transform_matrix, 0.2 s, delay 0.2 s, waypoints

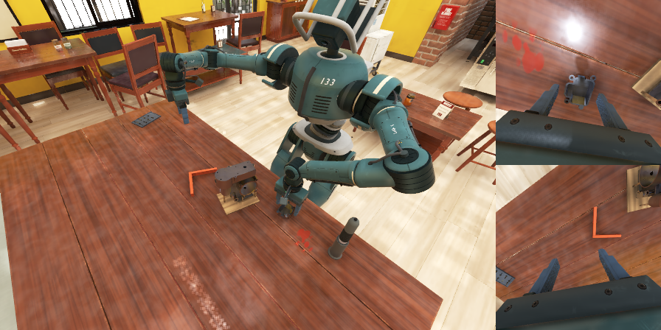R 472 -339 277, 0 0 -100, 27 96 0, 74. L 349 151 50, 1 0 -100, 12 -99 0, 71. Base. Camera 802 423 766, -48 -53 -70, -75 67 1
right matrix: -0.963 0.270 0.002 0.472 0.270 0.963 -0.002 -0.339 -0.003 -0.001 -1.000 0.277; gripper: 0.074
left matrix: 0.992 0.122 0.007 0.349 0.122 -0.992 -0.002 0.151 0.007 0.003 -1.000 0.050; gripper: 0.071
base: 0.000 0.000 0.000

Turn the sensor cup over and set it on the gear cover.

right matrix: -0.963 0.270 -0.006 0.472 0.270 0.963 -0.007 -0.339 0.004 -0.009 -1.000 0.277
left matrix: 0.993 0.115 -0.002 0.349 0.115 -0.993 -0.001 0.150 -0.002 0.001 -1.000 0.037; gripper: 0.066
